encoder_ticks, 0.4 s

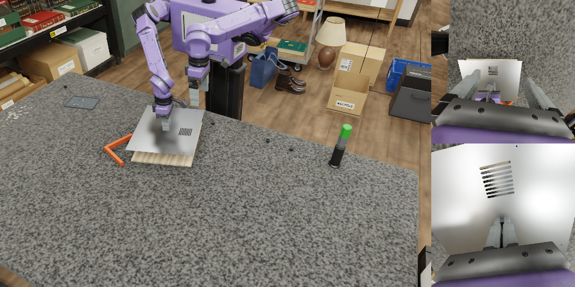R joints 109 -20 42 55 -18 -73 138, 531 103 83, 1 0 -100, 91 42 1, 8. L joints 145 40 38 95 -23 -95 -14, 519 265 287, 0 0 -100, 97 26 0, 94. Torso joints 709. Base. Camera 1345 838 919, -65 -39 -65, -53 85 1
3283,1825,2522,2676,1838,1219,3620,8,3693,2508,2478,3126,1783,969,1884,94,709,0,0,2048

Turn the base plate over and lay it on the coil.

3286,1827,2520,2684,1835,1226,3620,0,3693,2509,2478,3127,1783,969,1885,94,709,0,0,2048
